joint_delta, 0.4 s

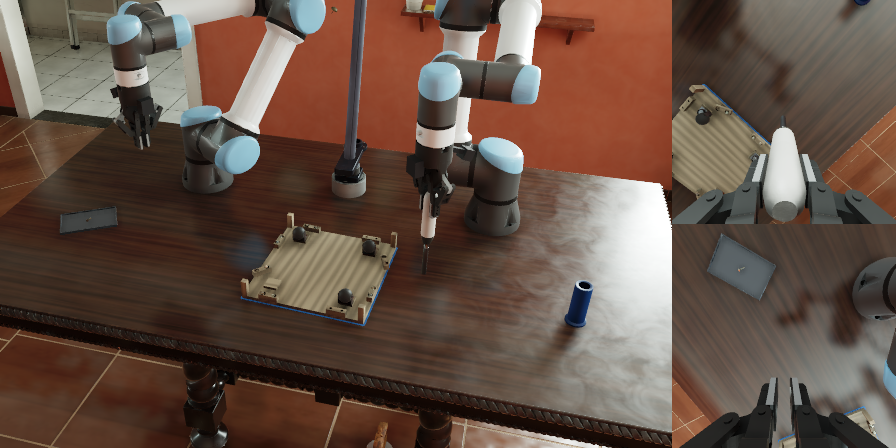R joints -35 -36 124 89 90 -95, 338 -450 276, 0 0 -100, -87 50 0, 11. L joints 0 -10 107 97 91 -48, 473 285 289, -1 1 -100, 75 66 0, 30. Camera 1724 401 1075, -80 -20 -56, -25 97 1

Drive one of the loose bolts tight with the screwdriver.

R499500500500499499500 L610573478554491610490
